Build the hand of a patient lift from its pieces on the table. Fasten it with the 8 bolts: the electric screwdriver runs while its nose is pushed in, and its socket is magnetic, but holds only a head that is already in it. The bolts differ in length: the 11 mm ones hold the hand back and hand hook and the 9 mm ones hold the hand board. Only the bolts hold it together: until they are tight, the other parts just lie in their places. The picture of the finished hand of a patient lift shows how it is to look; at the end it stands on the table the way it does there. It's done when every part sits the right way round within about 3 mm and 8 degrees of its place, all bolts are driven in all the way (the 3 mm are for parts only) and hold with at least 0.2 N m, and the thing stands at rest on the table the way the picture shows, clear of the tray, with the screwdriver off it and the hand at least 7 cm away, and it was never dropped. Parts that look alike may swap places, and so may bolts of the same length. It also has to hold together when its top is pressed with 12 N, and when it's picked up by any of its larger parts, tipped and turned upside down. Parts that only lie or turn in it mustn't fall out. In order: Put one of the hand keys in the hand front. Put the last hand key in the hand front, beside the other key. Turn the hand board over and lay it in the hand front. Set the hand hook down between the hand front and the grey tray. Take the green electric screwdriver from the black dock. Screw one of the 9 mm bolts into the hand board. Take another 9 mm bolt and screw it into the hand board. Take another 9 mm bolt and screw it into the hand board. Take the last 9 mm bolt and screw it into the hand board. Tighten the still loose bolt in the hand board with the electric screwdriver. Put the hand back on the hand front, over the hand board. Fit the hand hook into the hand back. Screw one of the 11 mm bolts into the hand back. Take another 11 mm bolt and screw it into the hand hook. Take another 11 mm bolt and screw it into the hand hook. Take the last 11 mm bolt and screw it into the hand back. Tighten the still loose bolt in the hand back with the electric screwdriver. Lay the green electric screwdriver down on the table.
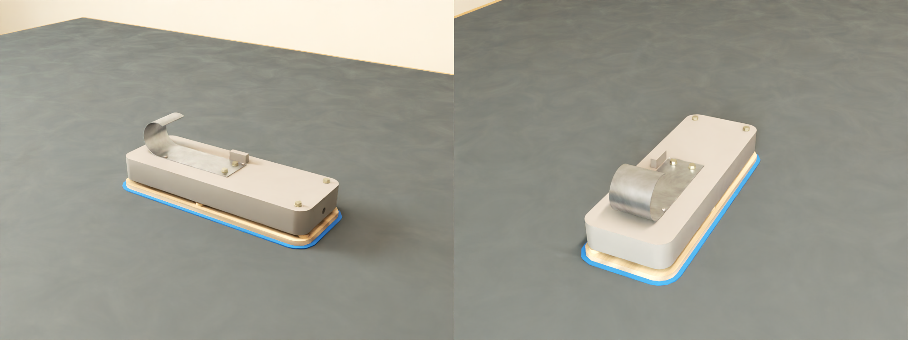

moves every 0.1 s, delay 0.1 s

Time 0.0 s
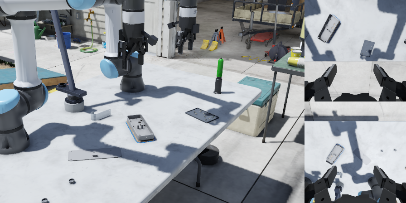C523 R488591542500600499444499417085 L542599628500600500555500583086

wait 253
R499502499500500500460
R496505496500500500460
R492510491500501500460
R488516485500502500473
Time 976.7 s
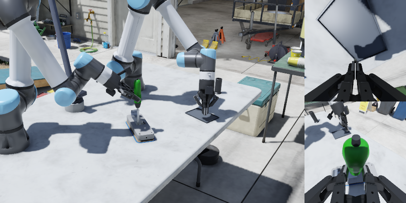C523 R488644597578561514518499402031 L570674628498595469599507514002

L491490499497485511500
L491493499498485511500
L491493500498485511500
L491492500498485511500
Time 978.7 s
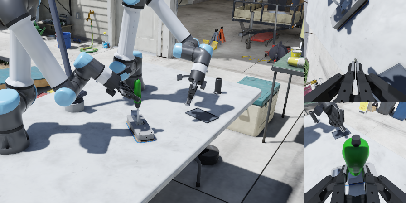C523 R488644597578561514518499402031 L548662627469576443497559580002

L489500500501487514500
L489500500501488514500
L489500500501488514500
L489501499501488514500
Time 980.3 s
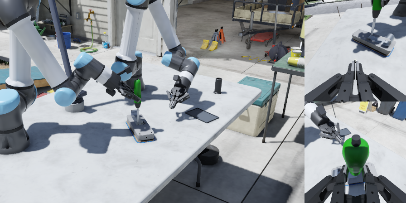C523 R488644597578561514518499402031 L529666627461549422412505547002

L497501500501497505500
L499500500500499502500
hold
hold
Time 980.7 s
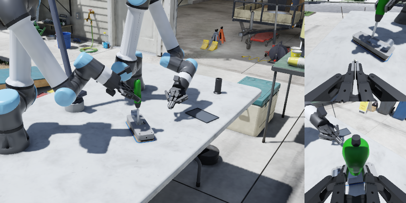C523 R488644597578561514518499402031 L528666627462547421410499543002

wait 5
R500498500
R500493500
R501488501500501500500
R505484504500504500500
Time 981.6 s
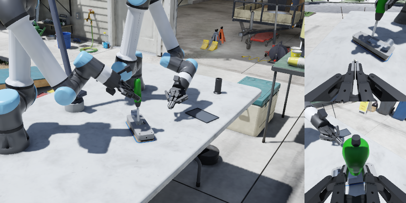C523 R488642597578561513518499402031 L528666626461547421410500544002

R510482507500507500500
R514484510500511500500
R518486513500514500500
R521489515500517500500
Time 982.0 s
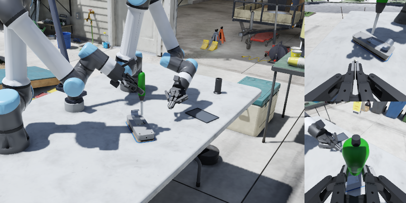C523 R494636600579561503505499400031 L528666626461547421410500544002

R523491516500518499500
R523492516500518499500
R522492516500518499500
R523492517500519499500
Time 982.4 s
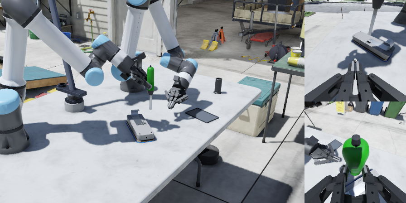C523 R504632607577561483478500402031 L528666626461547421410500544002

R523493517500519499500
R523493517500518500500
R522493517500517500500
R523495518500517500500
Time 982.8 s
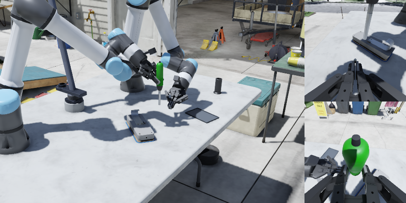C523 R515628616568561460449500414031 L528666626461547421410500544002

R522499518499515499500
R520502515499511499500
R516504512500507499500
R511506509501503500500
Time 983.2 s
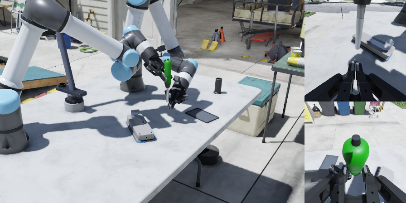C523 R523629622560561448435499424031 L528666626461547421410500544002

R507505506500501500500
hold
hold
R499500500
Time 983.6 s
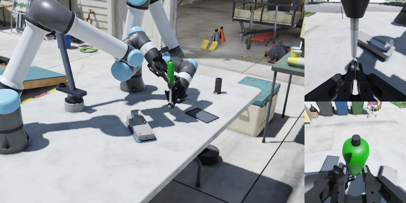C523 R526631624559561447433500426031 L528666627461547421410500544002

hold
hold
R500499500
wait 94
R500500500
R500501501
R499503501
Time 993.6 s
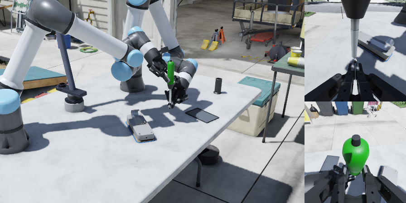C523 R526631624559561447433500425031 L528666626461547421410500544002

R499503501
R499503501
R499503501
R500503501
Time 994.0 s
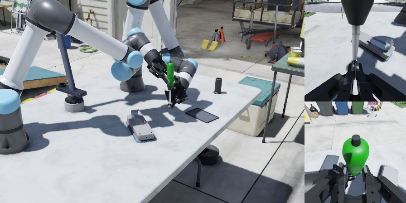C523 R525632624559561447433500425031 L528666626461547421410500544002

R500503501
hold
R500501500
hold
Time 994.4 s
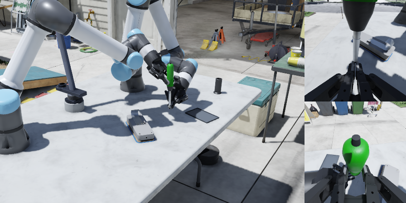C523 R525634625559561447433500425031 L528666626461547421410500544002

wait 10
R500500500500498500500
R500500500500496500500
R499500499500492500500
R499500499500488500500
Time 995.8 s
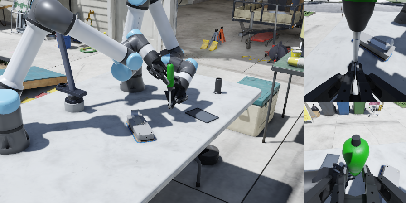C523 R525634625561561449436499423031 L528667626462548421410500544002

R500500499500485500500
R500500499500483500500
R500500499500481500500
R500500499500481500500
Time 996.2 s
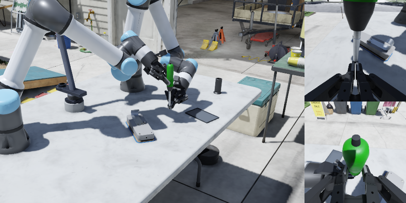C523 R525634624570561463454499411031 L528667626462548421410500544002

R500500499501481500500
R500500499500481500500
R500500499500481500500
R500500499501481500500
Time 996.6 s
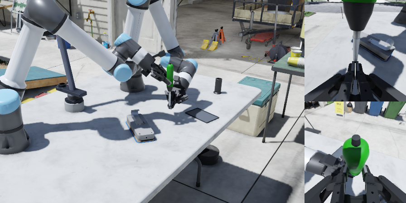C523 R525634624578561485482499402031 L528667627462547421410500544002

R500499499501481500500
R500499499500481500500
R500499499500481500500
R500499498500482500500
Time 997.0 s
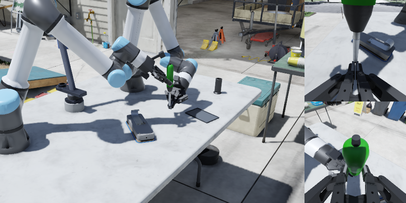C523 R525634623579561508511499401031 L528666627462547421410500543002

R500499499500484500500
R501499499500487500500
R501499499500493500500
hold
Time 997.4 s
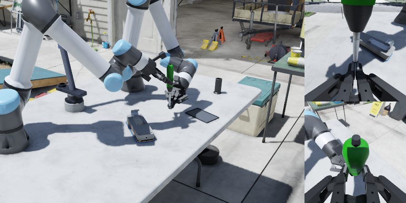C523 R525634623575561526534499406031 L528666626462547421410500543002

R500499500500504500500
R500499500500508500500
R500499500500508500500
R499499500500507500500
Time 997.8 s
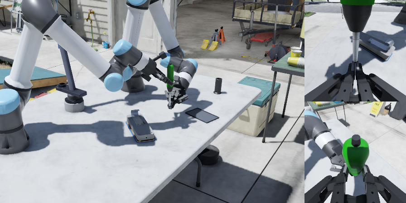C523 R525634623575561524531499405031 L528666626461547421410500544002

hold
R500499500500502500500
R500499500
hold
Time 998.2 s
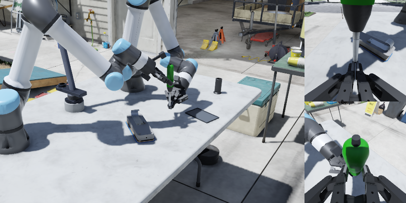C523 R525634623577561519524500403031 L528666626461547421410500544002

hold
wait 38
L500500500500500500514
L500501500500500500506
hold
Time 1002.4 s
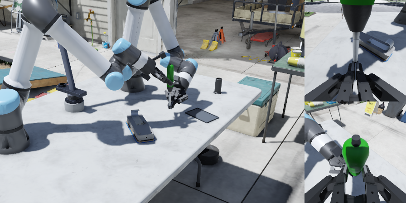C523 R525634623577561519524499403031 L528666627461547421410500544010

hold
hold
R499498499
R498495497
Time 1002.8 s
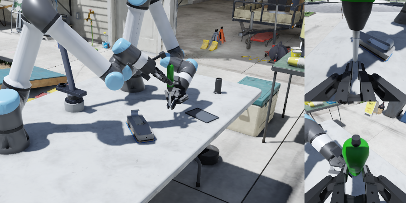C523 R525634623577561519524499403031 L528667627461547421410500544012

R496493491 L501498502
R493493484500501500500 L503496505
R489494475 L506492510
R485495467500502500500 L509487515501500500500
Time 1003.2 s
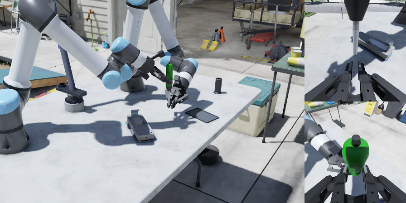C523 R523632619577561518524499403031 L528666628462547421410500544012

R482497461500503500500 L513481519
R481500459499503501500 L515477522
R481502459499503501500 L515476522
R481502458500503500500 L513477519500501500538
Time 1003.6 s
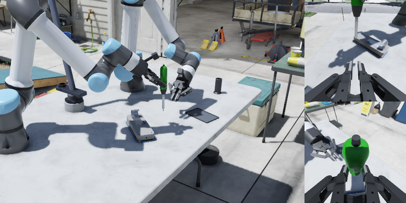C523 R516631603578561516520499402031 L534658636462547421410500543012

R482505461500503500500 L510483513
R483510464500503501500 L507488508
R487515470499503501500 L504494504
R490518477
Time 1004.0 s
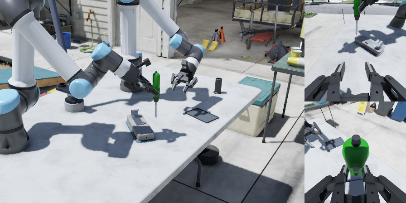C523 R508633586578561512516499401031 L538650642462547421410500543050

R493519485500502500500 L500500500
R496516492
R499512496
R500506499
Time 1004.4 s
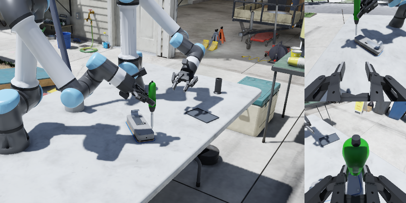C523 R504641579578562510514499401031 L538650642461547421410500544050

R500502500
hold
R500500500
hold
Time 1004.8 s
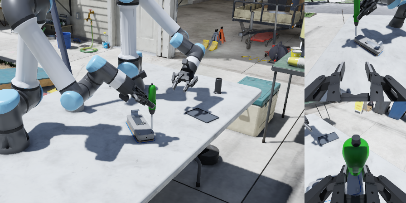C523 R504643578578562510514499401031 L538650642461547421410500544050

hold
hold
hold
hold
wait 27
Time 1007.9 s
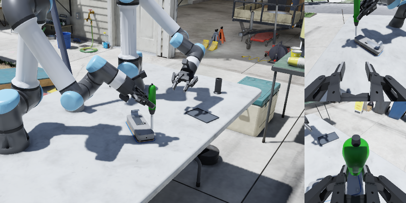C523 R504643578578562510514499401031 L538650642461547421410500544050

hold
hold
hold
hold
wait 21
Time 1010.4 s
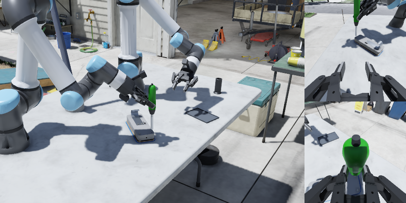C523 R504643578578562510514499401031 L538650642461547421410500544050

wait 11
R500500500
R500502500
R500503500
R500504500
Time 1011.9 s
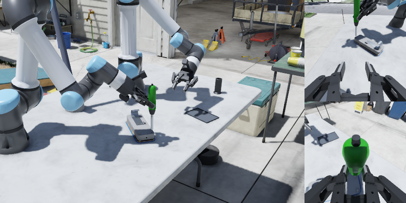C523 R505643578578562510514499401031 L538650642461547421410500544050

R500503500
R500502500
hold
R500501500
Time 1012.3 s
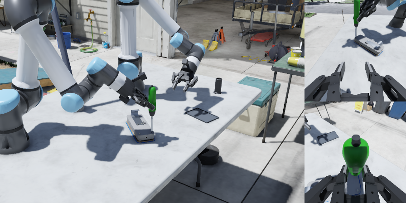C523 R505645578578562510514499401031 L538650642461547421410500544050

R500501500
R500502500
R500502500
R500502500
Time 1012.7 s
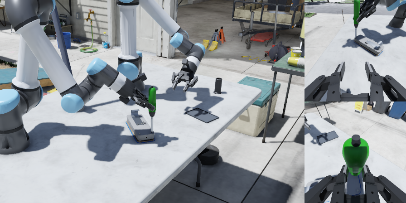C523 R505646578578562510514499401031 L538650642461547421410500544050

R500502500
hold
R500501500
hold
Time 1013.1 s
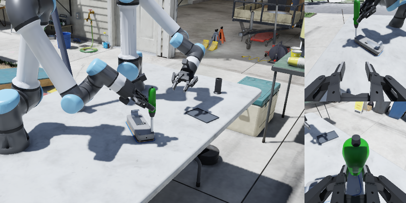C523 R505646578578562510514499401031 L538650642461547421410500544050

R499501500
hold
hold
R500501499
hold
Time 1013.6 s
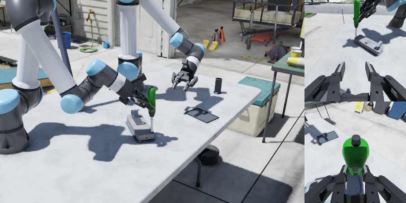C523 R504646578578561510514499401031 L538650642461547421410500544050

R501501499
hold
R502501500
R502501501
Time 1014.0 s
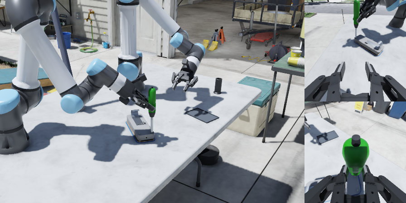C523 R505646578578562510514499401031 L538650642461547421410500544050

R501500502
R500500502
hold
R499501501
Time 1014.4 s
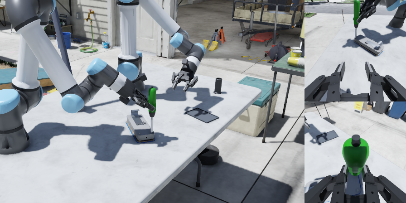C523 R505646578578562510514498401031 L538650642461547421410500544050

R498501501
R498500500
R499501498
hold
